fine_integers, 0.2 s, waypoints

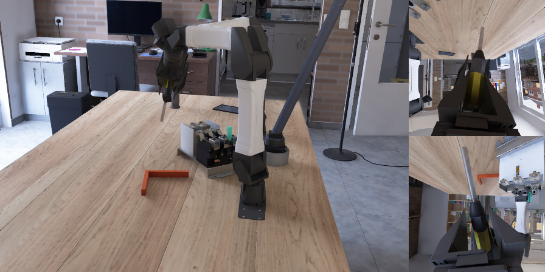R 376 -47 958, 4 85 -53, -97 -9 -21, 48. L 365 -16 995, 20 -80 -57, 97 9 21, 30. Camera 65 1336 1302, 12 -94 -33, -99 -14 3
37619,-4685,95799,-17265,13956,7354,4839,36526,-1631,99478,16000,15721,-5957,3008

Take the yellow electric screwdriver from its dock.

37560,-4706,96029,-17255,13898,7321,4839,36526,-1631,99478,16000,15721,-5957,2008
